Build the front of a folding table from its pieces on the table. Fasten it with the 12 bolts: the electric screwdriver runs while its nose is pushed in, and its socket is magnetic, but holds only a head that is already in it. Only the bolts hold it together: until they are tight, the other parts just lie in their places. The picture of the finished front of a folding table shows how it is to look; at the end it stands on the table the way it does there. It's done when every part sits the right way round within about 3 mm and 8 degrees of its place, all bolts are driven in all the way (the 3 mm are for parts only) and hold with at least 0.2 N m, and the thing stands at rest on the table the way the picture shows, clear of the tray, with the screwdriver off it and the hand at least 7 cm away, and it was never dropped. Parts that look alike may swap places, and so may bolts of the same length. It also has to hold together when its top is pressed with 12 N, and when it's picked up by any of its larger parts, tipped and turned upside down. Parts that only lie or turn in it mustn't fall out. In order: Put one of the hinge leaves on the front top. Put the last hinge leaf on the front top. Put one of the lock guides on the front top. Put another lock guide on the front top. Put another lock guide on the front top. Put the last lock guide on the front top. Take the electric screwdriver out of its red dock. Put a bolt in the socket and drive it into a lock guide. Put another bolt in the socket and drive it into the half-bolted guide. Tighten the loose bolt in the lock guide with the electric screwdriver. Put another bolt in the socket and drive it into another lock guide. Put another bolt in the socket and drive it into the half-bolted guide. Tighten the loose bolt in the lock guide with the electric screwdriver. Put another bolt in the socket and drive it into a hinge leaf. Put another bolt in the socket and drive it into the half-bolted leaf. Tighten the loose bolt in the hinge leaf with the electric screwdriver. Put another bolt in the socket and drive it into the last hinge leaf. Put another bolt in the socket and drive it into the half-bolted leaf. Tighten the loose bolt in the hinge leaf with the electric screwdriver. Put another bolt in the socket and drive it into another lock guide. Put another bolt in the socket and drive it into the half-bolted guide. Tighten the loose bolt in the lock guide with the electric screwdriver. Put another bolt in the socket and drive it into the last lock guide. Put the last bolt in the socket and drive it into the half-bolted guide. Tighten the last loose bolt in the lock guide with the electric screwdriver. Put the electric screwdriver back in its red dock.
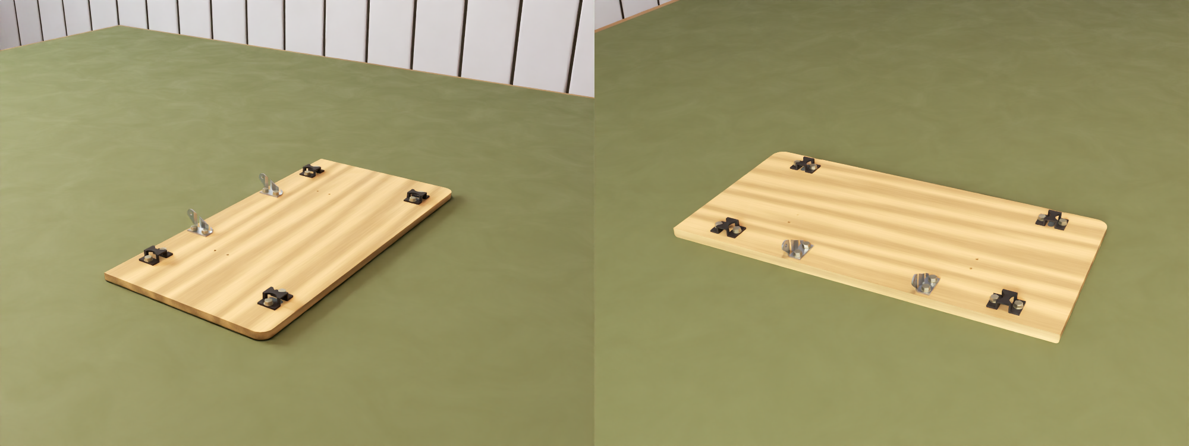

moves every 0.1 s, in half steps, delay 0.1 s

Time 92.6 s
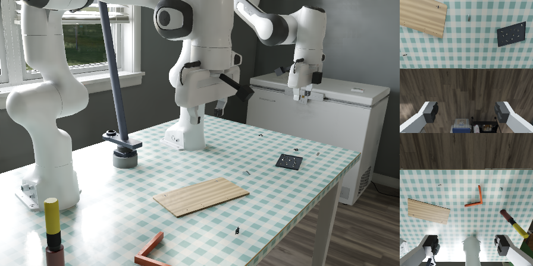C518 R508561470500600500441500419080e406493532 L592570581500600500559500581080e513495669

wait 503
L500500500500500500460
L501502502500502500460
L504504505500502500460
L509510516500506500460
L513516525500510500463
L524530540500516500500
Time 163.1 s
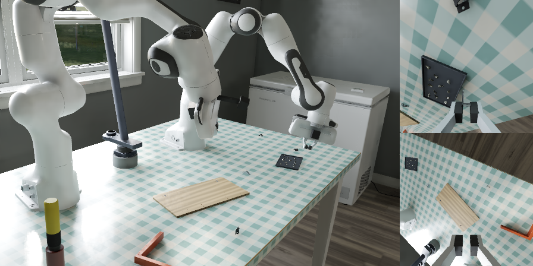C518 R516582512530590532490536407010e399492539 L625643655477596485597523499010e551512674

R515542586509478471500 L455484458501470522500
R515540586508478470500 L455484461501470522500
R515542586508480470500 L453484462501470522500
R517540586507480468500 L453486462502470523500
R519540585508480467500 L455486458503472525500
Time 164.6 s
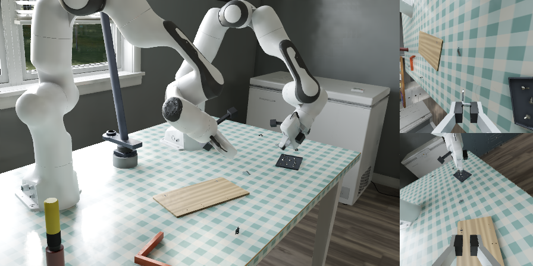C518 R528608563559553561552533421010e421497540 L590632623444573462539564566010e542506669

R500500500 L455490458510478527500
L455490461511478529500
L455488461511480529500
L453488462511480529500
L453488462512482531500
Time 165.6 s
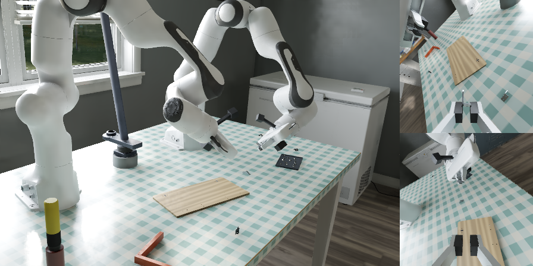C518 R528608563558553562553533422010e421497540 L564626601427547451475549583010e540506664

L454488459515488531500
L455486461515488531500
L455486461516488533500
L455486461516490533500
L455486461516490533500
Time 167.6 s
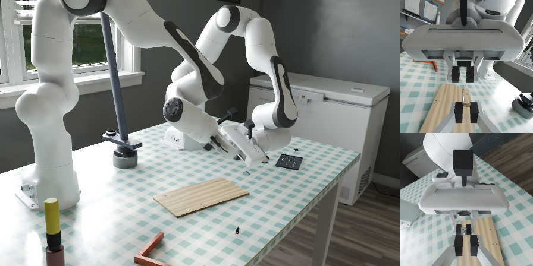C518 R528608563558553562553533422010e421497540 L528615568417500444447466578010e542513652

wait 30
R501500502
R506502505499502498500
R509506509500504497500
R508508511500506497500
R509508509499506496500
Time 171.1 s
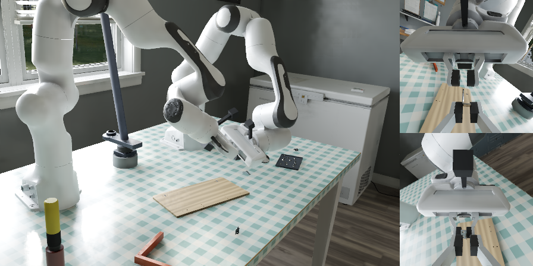C518 R529608564559552561552533421010e422498540 L528615568417500444447466578010e542513652

R509506509499504496500
R506506505
R504504505500502497500
R502502503
R502502503500502500500
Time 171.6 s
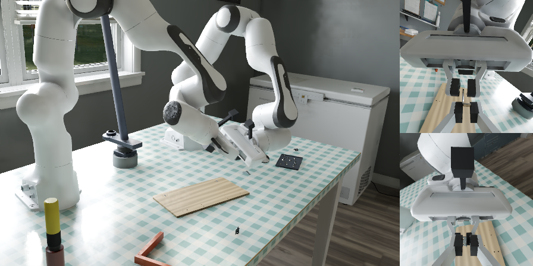C518 R531610566563550559550531419010e425498541 L528615568417500444447466578010e542513652

R504500502500502500500
hold
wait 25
R500500500500500500490
hold
hold
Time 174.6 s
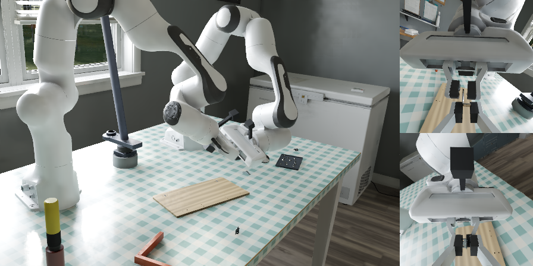C518 R532610567564550558549531419010e425499541 L528615568417500444447466578010e542513652

hold
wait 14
L500500500500500500512
hold
hold
hold
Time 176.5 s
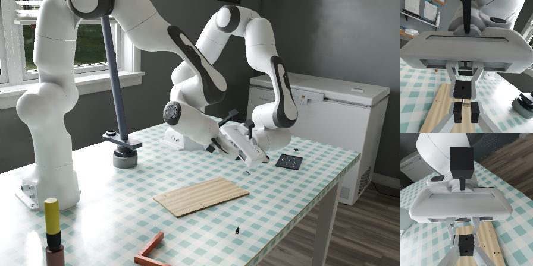C518 R532610567564550558549531419000e425499541 L528615568417500444447466578019e542513652

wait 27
L503498500
R498498497 L504498502
R494496492 L509500506
R489494488501502504500 L514500509
R487498485501506512500 L519502513499500496500
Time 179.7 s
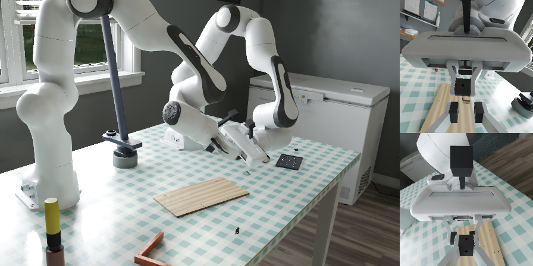C518 R531610566564550558549531419000e424498541 L529615568417500444447466578022e542513652

R484504482501510519500 L521504515497500485500
R482514476501512526500 L520508518496500474500
R481522474501514529500 L522510521493502466500
R481528474501518532500 L519512523494504465500
R482530476501520532500 L519514523496506464500
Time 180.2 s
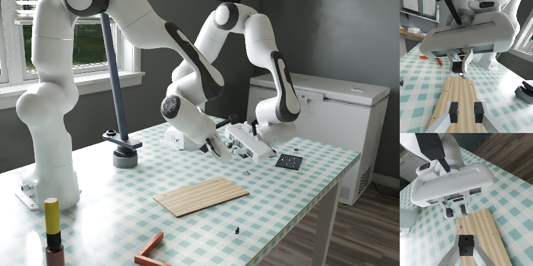C518 R527612561559561553535540415000e422497541 L534617573418512444443478579022e539510655

R485530476501520532500 L518514524495506462500
R485530476499520530500 L519514526493508463500
R485530476499520530500 L519514526494508465500
R487532475498522528500 L519516526497510465500
R488532477497522530500 L516518526497510465500
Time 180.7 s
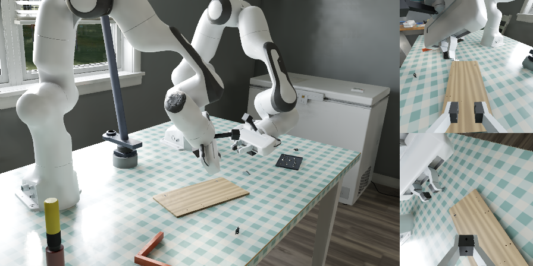C518 R523619555549575545509546412000e425499541 L539620579422534447444500583022e533504658

R488530477495524528500 L516516526497512465500
R488530477494524526500 L516516526497514465500
R487530475496526525500 L518516524499514464500
R486532478496526525500 L516516526500514466500
R485532476493526525500 L515514524498516467500
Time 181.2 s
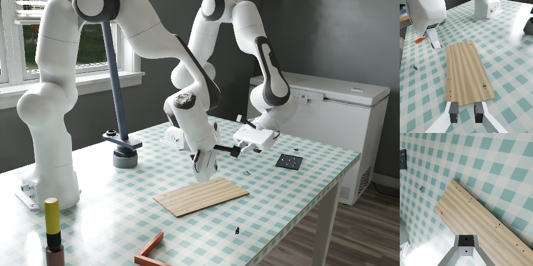C518 R519628547535588532475541412000e429501541 L544625587432558454457520588022e526501661

R486530478493526525500 L514518527498518467500
R488530477492528523500 L514518527500518466500
R488532477491528521500 L516518526501518467500
R486534478491528521500 L516518526502518469500
R488534479491528521500 L516518526504520468500
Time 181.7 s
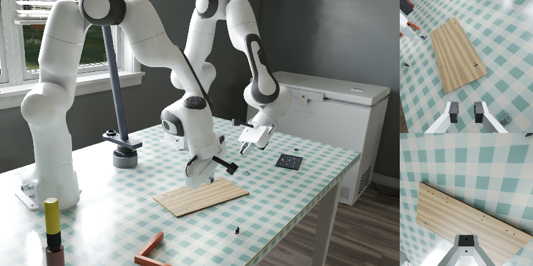C518 R516636541521596519446527420000e434503543 L548629594446576463480531593022e521498663

R490534483488526521500 L516516526504520468500
R491532484488526518500 L516516526505522469500
R492530486489524515500 L516518526506522471500
R495526489491520511500 L515520524506522471500
R498522494491516509500 L515520524507522473500
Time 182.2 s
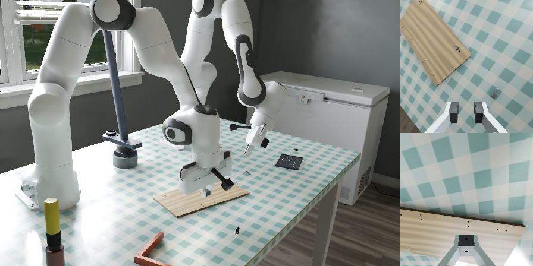C518 R513645536506600506425508434000e440507549 L552634601463590475507530595022e518497664

R499516496494510505500 L513522525507524473500
R500512500497504502500 L513522525510524473500
R498510501 L512524523510524473500
L514524522511524475500
L511526519511524477500
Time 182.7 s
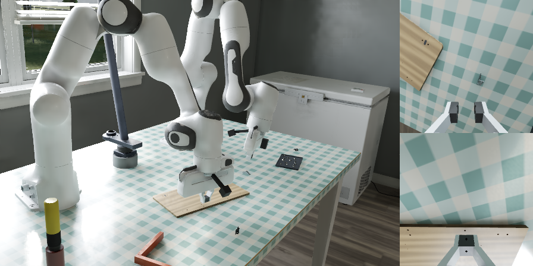C518 R513650536501600501419502441000e443510552 L556639607482598488534517593022e518498662

L509524513509520479500
L507522510509516481500
L505520506508514487500
L502516503506510491500
L503512500
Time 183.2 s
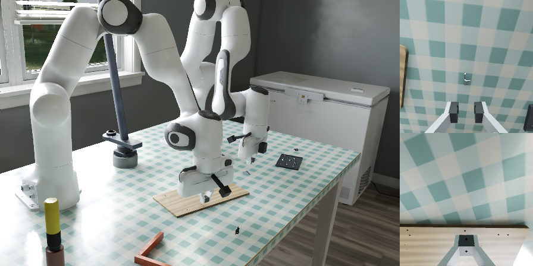C518 R513650536502600501420502441000e443510552 L558645610498600499552502586022e521500658

L501508502
hold
hold
hold
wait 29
L500510500500502500500
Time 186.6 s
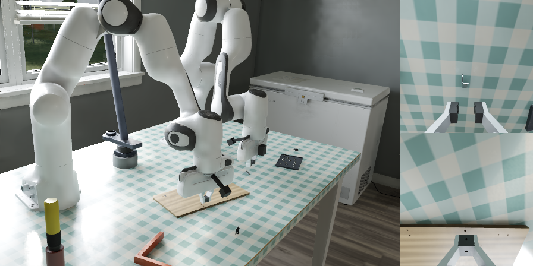C518 R513650536502600501420502441000e443510552 L559647611500600500553500585022e522501656

L499530498500504500500
L498550497500504500500
L496550498500504500500
L497530500
hold
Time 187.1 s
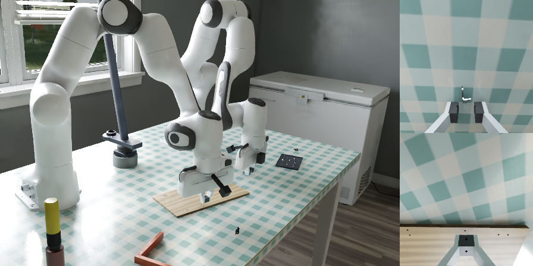C518 R513650536502600501420502441000e443510552 L558656610500600500556500583022e527506649

L500500500
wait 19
L500500500500500500495
hold
hold
L500500500500500500495
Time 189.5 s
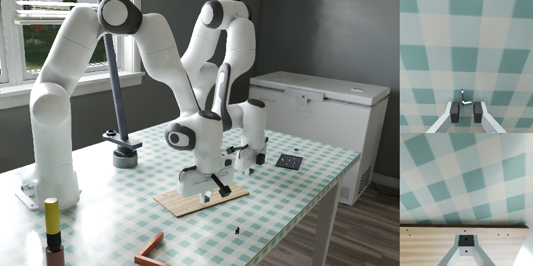C518 R513650536502600501420502441000e443510552 L558656610500600500556500583017e528507648

L500500500500500500495
L500500500500500500496
L500500500500500500497
hold
L500500500500500500497
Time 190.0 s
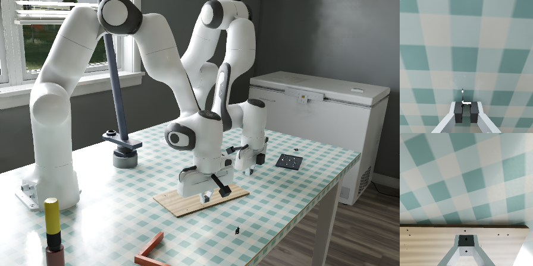C518 R513650536502600501420502441000e443510552 L558656610500600500556500583010e528507648

hold
hold
hold
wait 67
R500504497
R499512496498500501500e509506486
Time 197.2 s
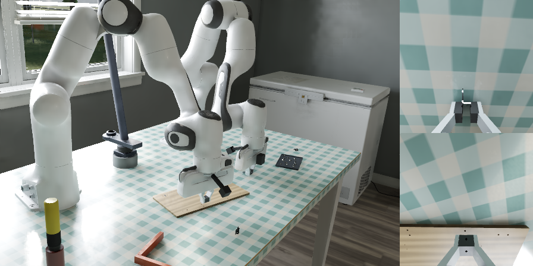C518 R513650536502600501420502441000e443510552 L558656610500600500556500583010e528507648

R496520495e514508475
R498516497497500500500e511506475
R498510501
hold
hold
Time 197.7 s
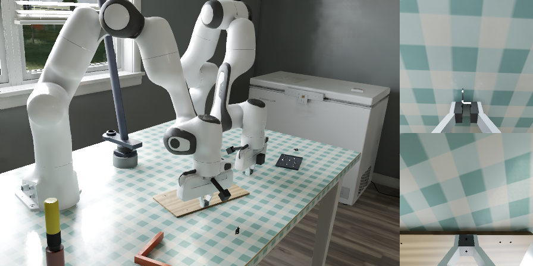C518 R513653535501600499420501440000e445512548 L558656610500600500556500583010e528507648

hold
R500498500
hold
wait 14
R500502500
hold
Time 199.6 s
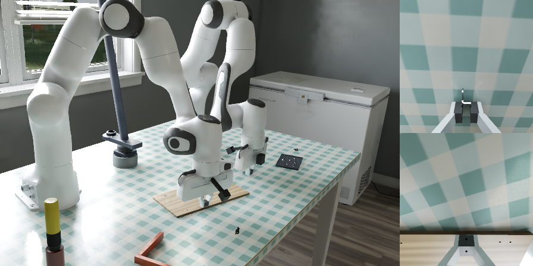C518 R513653535501600500420501440000e445512548 L558656610500600500556500583010e528507648

R500502500498500501500
hold
hold
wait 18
R500502500500500500514
R500502500500500500510
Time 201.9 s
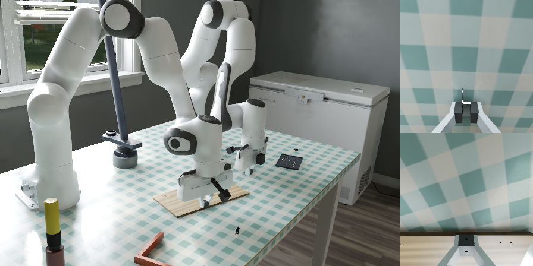C518 R513653535501600499420500440000e445512549 L558656610500600500556500583010e528507648

R500500500
hold
hold
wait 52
R500498500 L500500500
R500494500 L500496500
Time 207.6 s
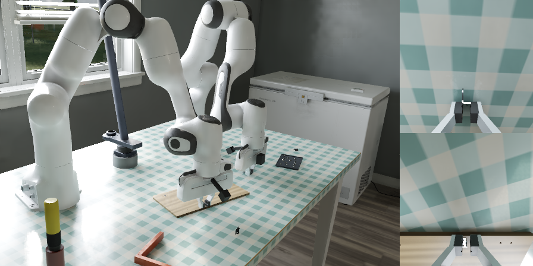C518 R513653535501600499420500440010e446512549 L558656610500600500556500583010e528507648

R500490500502498499500 L500488500500500503500
R500484500503496498500 L500482500498496504500
R500478500506492495500 L499478496496490508500
R502472506511486492500 L495476494492482513500
R506466508516480488500 L492474489490476517500
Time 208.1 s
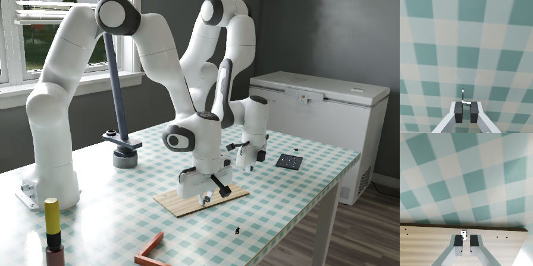C518 R513649535504600502423504437010e443510547 L558653610496600498552504586010e527505652

R508462511518476487500 L488474487491474521500
R509460513518476484500 L486472481490472524500
R511460515520476483500 L486472481490470524500
R512462513519476482500 L485474479491472526500
R513464515519474482500 L484474477494472526500
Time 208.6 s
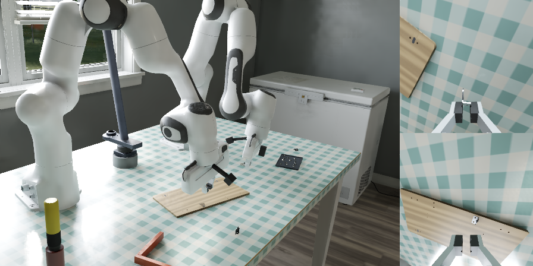C518 R515639539515597520440525424010e436505537 L554646606480597486526519595010e528502661

R513464518518476480500 L484476474494472526500
R513462518518476480500 L482478476495474528500
R512464521516476478500 L482480478497474530500
R513466518516478478500 L481478477498474528500
R511466519515478477500 L482478476498474528500
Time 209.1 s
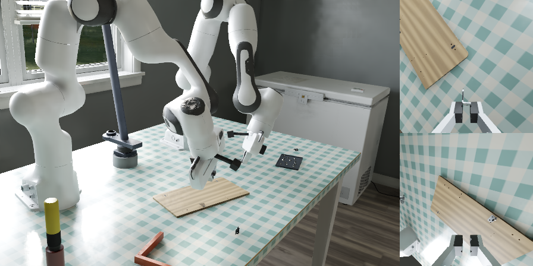C518 R518630544526588539465546418010e430501533 L550640600462589474496526596010e527500664

R512464516514478478500 L484478474499476530500
R511464519512478476500 L484482474501476532500
R512462521513480473500 L482482476501476532500
R512462521513480473500 L482482476501478532500
R514462519513482473500 L482480476501480532500
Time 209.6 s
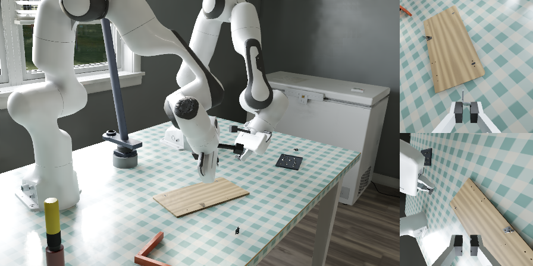C518 R521621549536576555494560421010e425499533 L545634593447576464468521592010e529500665

R514466519513482473500 L482482476503480532500
R514466522513482471500 L481482477505480534500
R516468523512484469500 L482482476505482534500
R516472526511486470500 L482480476505482534500
R514478527509486471500 L482480476506484535500
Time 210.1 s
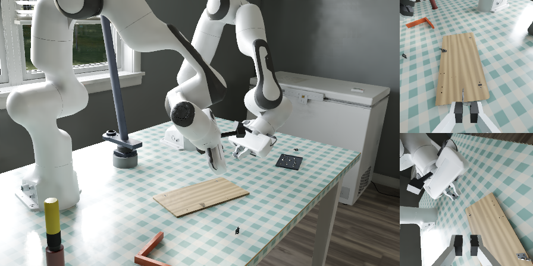C518 R525611555544558569523566429010e423498533 L540629586434560455448505585010e532502665

R515482524509488474500 L482480476507484534500
R515490521508492480500 L481482477507486534500
R513496518506494484500 L482482476507486534500
R509502513505496489500 L482482476507488537500
R506504508 L482482476507490537500
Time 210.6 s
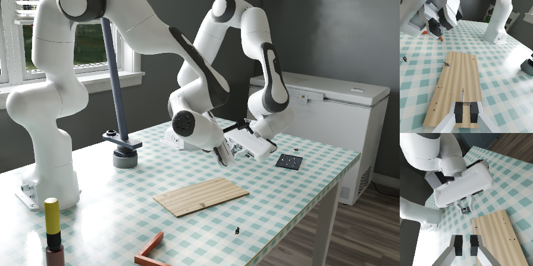C518 R529608561548545576543564436010e425499531 L535624580424541449438481576010e538505664

R504504505 L484482477508490536500
L482482478508492536500
L482482478508494536500
L482482476510494537500
L484482477510494535500
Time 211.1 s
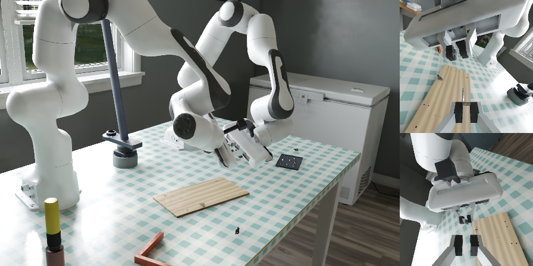C518 R529609561548544576543564436010e427500530 L531620574419521446442458570010e544510663

L484484482509496530500
L487486485506498525500
L491490487504500519500
L493492490503500515500
L495494494503500510500
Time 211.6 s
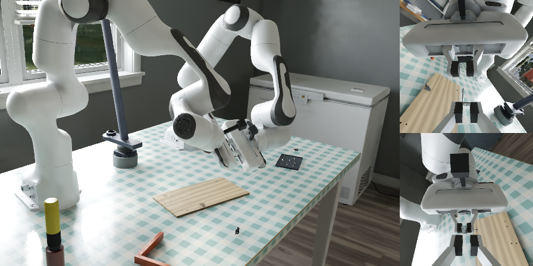C518 R529609561548544576543564436010e427500530 L528616569417503444455438564010e550515661

L498498497
L499500498500498503500
hold
L500500500500500500500
hold
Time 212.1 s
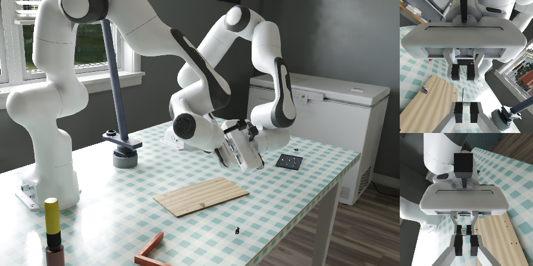C518 R529609561548544576543564436010e427500530 L527615568417500444457436563010e551516661

hold
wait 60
R501502504499502498500
R503504508
R505506511499504498500
R507508510500506497500
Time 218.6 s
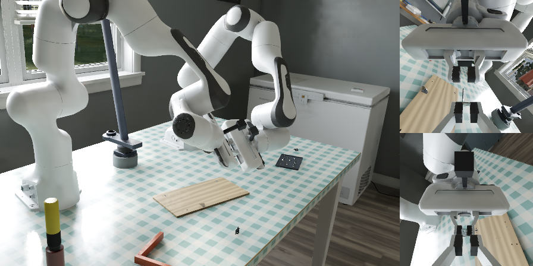C518 R530609562549544576543563436010e427500530 L527615568417500444457436563010e551516661

R505508511500504497500
R504506509499504498500
R505504506499504498500
R505504506
R502504503500502500500
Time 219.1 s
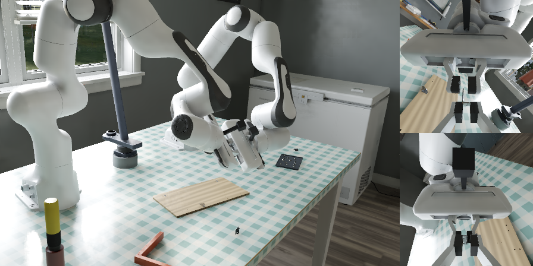C518 R531611565552543573542562434010e429501531 L527615568417500444457436563010e551516661

R501500504500502500500
R501500502
R501502502
hold
hold
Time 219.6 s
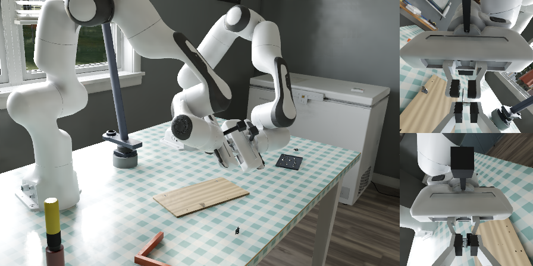C518 R532612566553543573541562433010e429501531 L527615568417500444457436563010e551516661

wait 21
R500500500500500500490
hold
hold
hold
hold
hold
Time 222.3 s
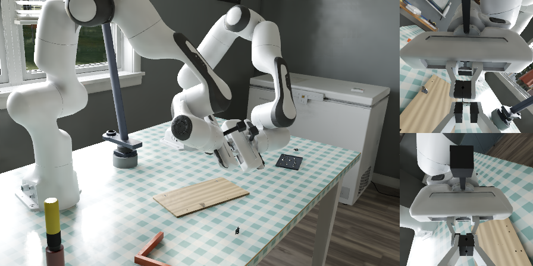C518 R531612566553543573541562433000e429501531 L527615568417500444457436563010e551516661

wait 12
L500500500500500500512
hold
hold
hold
hold
